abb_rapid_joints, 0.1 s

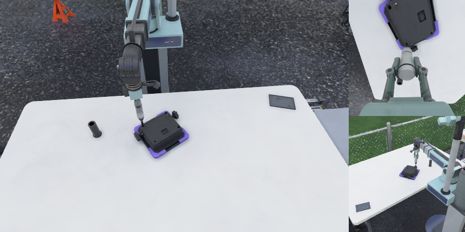R joints 4 94 66 66 0 -94 -102, 640 -40 231, 0 0 -100, 99 15 0, 32. Torso joints 685. Base. Camera 1258 71 949, -61 5 -79, 9 100 0
MoveAbsJ [3.8,94.2,66.4,66.3,0.1,-94.2,-102.5], vmax, fine, tool0;
g_MoveTo 32.2;
Set_torso [685.0];
Set_base [0.0,0.0,0.0];

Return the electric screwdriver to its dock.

MoveAbsJ [3.9,94.1,66.4,66.2,0.1,-94.0,-102.5], vmax, fine, tool0;
g_MoveTo 22.3;
